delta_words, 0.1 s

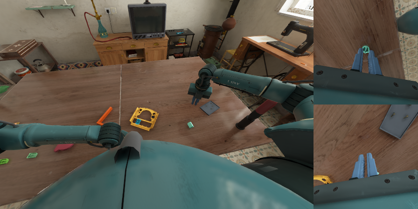R 227 480 408, 0 100 0, 94 0 -33, 8. L -151 530 139, -1 100 0, -41 0 -91, 14. Base. Camera 569, 0 77 63, 100 0 0

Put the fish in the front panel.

R right 0 open 1 L down 9 tipaway 0 B500500500
